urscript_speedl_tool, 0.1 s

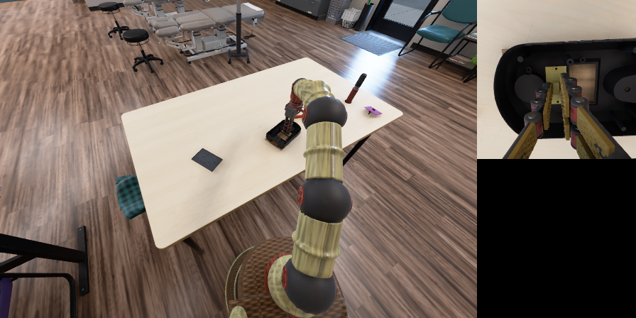R 298 749 764, 0 100 0, -71 0 -71, 11. Base. Camera 793, 0 81 59, 100 0 0

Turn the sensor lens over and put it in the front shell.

speedl(in_tool([-0.002, 0.000, -0.020, -0.02, 0.00, 0.00]), a=5)
rq_move(213)
set_base([0.000, 0.000, 0.00])
